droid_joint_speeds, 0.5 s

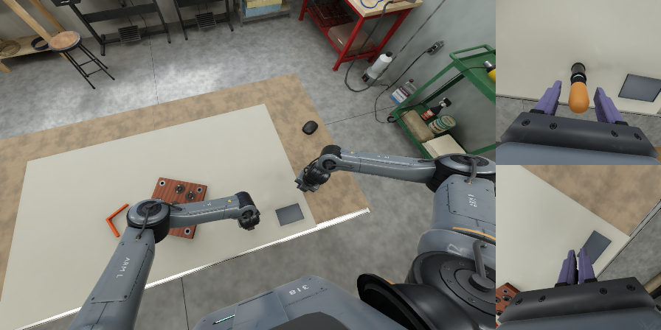R joints 48 64 -87 111 -61 -28 -1, 320 -324 230, 0 1 -100, -77 -64 -1, 9. L joints 55 2 -115 86 -62 -33 -8, 252 -32 153, 1 0 -100, -3 -100 0, 62. Torso joints 677. Base. Camera 213 -17 1024, 35 -11 -93, -30 -95 0

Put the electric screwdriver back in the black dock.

[0.00, 0.00, 0.00, 0.00, 0.00, 0.00, 0.00, 0.90, 0.27, 0.02, 0.11, 0.44, -0.35, 0.11, 0.46, 0.34, 0.000, 0.000, 0.000, 0.000]
